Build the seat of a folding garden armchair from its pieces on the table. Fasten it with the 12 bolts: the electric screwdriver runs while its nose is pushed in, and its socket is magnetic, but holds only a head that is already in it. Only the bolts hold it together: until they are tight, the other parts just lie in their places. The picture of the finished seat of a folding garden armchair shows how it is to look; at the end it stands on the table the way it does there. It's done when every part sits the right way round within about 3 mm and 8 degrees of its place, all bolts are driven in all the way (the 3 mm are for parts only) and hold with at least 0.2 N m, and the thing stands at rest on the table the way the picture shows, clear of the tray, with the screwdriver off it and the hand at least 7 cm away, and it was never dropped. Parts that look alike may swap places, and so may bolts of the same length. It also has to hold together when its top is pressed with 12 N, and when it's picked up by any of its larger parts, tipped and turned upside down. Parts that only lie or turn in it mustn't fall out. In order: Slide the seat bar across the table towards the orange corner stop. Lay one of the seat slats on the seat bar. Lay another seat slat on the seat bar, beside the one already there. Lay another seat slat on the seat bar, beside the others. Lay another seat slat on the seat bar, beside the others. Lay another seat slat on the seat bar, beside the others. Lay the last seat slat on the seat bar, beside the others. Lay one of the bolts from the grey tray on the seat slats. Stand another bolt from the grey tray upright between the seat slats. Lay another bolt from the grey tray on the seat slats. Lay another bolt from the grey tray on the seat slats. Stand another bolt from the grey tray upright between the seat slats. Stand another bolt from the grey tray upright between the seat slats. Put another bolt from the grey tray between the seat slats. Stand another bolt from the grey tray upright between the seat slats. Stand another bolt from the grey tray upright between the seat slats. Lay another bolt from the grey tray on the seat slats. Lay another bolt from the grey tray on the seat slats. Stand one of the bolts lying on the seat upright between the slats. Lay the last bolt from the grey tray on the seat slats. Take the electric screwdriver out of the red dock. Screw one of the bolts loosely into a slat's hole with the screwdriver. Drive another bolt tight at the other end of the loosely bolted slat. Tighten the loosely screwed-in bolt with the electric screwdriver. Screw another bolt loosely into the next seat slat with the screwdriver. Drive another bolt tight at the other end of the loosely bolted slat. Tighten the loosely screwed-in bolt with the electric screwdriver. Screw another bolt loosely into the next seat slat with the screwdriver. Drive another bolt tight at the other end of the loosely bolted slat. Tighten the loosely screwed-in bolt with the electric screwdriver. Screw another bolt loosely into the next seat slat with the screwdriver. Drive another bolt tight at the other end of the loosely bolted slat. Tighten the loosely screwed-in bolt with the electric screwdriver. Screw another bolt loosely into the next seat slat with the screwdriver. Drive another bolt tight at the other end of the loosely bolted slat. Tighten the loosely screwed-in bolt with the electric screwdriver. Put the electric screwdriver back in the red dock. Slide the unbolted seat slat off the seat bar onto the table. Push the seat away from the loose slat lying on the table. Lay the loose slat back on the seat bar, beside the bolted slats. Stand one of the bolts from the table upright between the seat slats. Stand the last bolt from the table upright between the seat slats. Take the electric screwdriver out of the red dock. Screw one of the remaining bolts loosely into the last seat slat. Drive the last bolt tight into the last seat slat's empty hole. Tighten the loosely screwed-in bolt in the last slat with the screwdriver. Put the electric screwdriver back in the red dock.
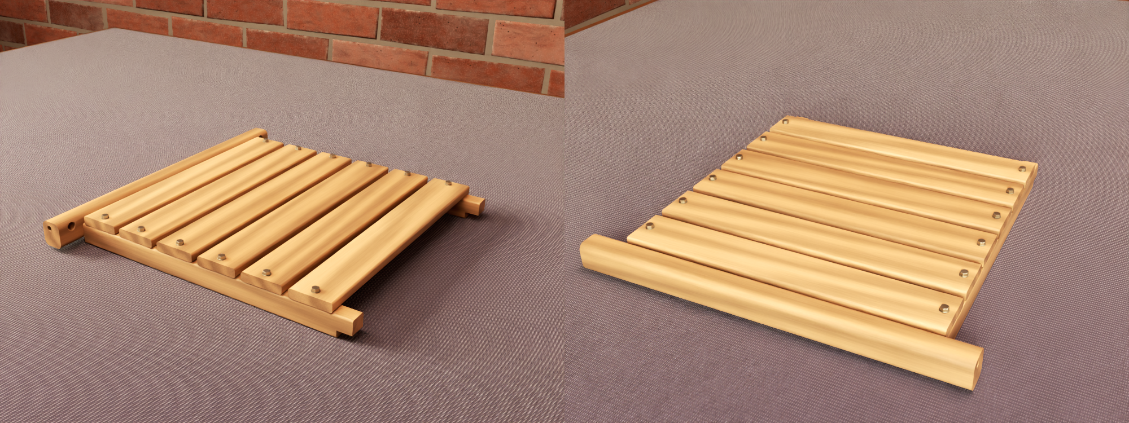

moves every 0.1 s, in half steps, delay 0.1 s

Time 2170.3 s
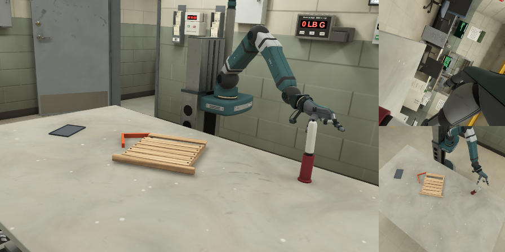C517 R629580527476533409595489471068t522491624i516605624m506544578e587508646

hold
hold
R498500502t500504501i500495501
R490498520502500498500t500511501i500488501
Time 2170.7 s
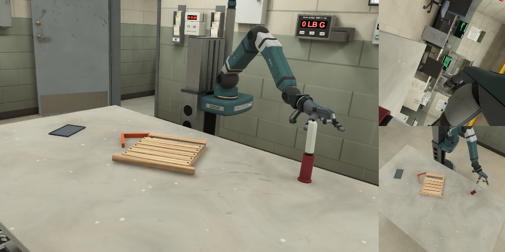C517 R629580527476533409595489471071t515488623i515605624m506543575e587508646

R482494544506502498500t500515501i500487501
R474492570510502496500t500513498i500491499
R468492586512502494500t500511492i500491489
R464494594512502492500t500512484i500489483
